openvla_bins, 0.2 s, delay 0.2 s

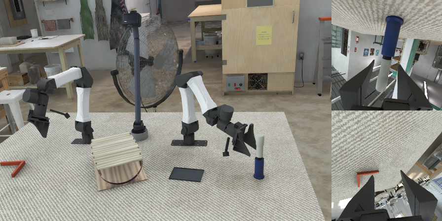R -599 123 1614, -15 98 -11, 41 -4 -91, 69. L 384 182 1446, 68 45 -58, 73 -31 61, 62. Camera 852, -8 -92 -37

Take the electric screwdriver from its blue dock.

128 128 128 128 128 128 234 129 129 126 128 128 128 211
